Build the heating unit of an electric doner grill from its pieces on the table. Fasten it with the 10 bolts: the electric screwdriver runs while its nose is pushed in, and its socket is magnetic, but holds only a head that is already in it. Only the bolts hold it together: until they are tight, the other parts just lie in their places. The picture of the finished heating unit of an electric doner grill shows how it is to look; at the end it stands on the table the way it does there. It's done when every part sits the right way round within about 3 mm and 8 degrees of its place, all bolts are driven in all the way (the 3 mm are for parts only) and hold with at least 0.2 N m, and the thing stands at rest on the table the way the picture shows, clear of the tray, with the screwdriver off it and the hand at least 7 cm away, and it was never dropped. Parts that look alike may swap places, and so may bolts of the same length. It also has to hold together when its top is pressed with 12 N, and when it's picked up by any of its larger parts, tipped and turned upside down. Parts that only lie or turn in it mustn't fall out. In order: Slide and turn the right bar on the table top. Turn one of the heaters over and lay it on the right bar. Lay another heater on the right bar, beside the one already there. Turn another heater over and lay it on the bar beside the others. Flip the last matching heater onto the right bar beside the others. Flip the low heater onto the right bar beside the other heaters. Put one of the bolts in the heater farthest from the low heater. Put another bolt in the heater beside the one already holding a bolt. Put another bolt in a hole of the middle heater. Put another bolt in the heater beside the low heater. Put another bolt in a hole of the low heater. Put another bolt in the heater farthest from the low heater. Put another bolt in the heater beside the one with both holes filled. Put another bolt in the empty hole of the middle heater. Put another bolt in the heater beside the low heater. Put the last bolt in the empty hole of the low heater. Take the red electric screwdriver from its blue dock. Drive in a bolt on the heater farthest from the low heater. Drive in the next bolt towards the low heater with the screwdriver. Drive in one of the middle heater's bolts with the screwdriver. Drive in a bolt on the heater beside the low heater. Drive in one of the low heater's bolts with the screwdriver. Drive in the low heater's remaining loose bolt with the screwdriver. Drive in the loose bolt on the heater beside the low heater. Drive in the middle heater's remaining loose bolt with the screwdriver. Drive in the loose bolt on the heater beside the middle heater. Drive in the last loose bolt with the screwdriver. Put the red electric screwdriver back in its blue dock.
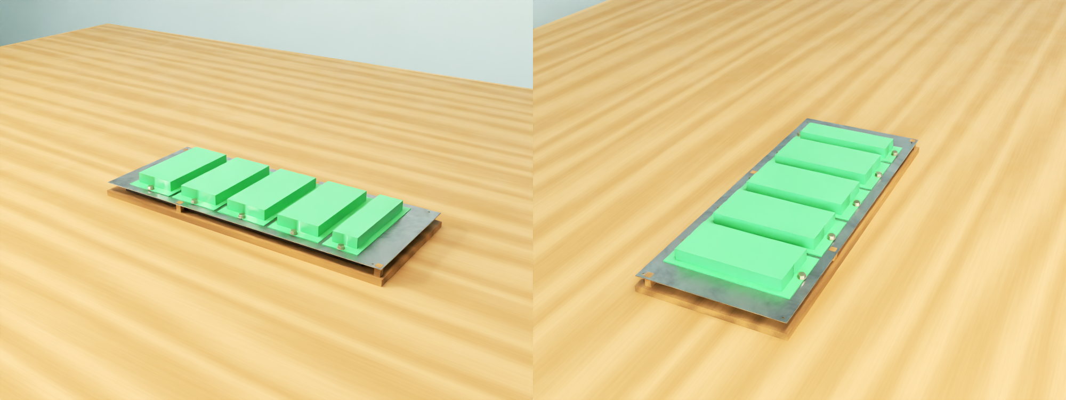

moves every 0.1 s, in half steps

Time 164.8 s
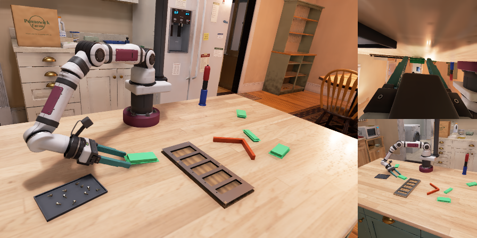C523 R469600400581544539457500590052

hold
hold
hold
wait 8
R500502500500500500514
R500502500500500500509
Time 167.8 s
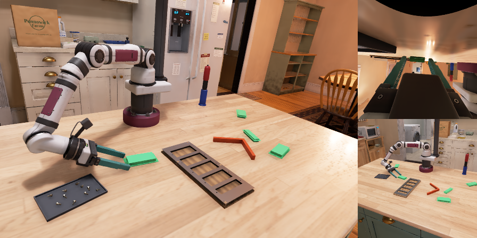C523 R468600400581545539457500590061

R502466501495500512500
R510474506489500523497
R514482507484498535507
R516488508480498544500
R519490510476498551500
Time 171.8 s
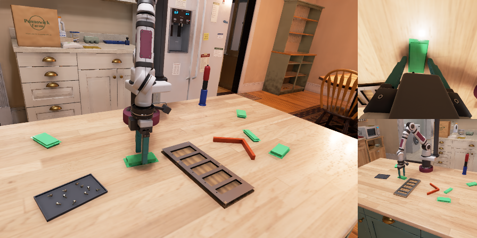C523 R479600405500600499456500590058

R500508500
R500506500
R500504500
R500502500500500500460
R500502500500500500460
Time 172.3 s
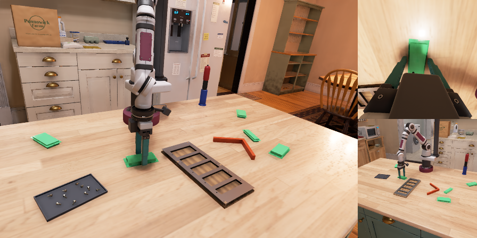C523 R479601405500600499456500590058

R500500500500500500460
R500500500500500500460
R500500500500500500490
R500500500500500500490
R500500500500500500490
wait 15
R500498500
R500482498
R502462500
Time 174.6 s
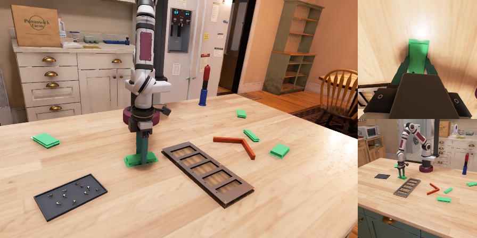C523 R479600405500600499456501590042

R527458510500496500500
R559466523500492500500
R582480533500488500500
R590488540501486498500
R592490541501486498500
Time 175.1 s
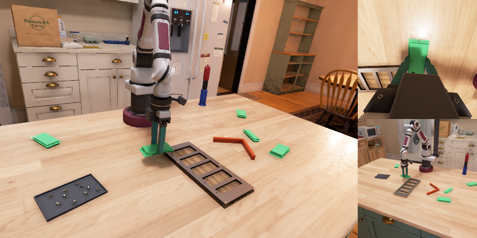C523 R494593411499600499449501586042

R593488543501486498500
R589490542501488498500
R580494542501488498500
R557506529501492498500
R529520516
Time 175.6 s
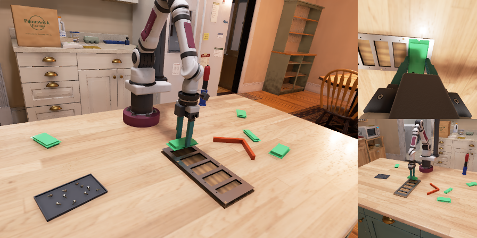C523 R514591421499600499441501580042

R509520504501498498500
hold
hold
hold
R500500502
hold
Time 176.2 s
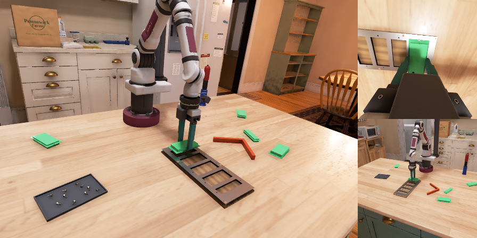C523 R515594422500600499440501580042

hold
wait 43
R500506498
R500512498
R500512498
R500510500
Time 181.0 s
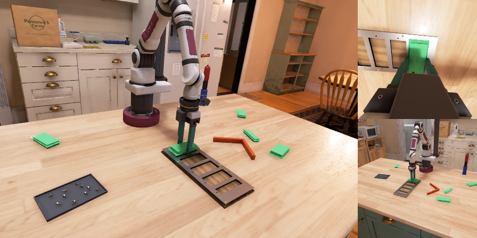C523 R515596421500600499440501580042

R500508500
R498506500
R500504500
R500504500
hold
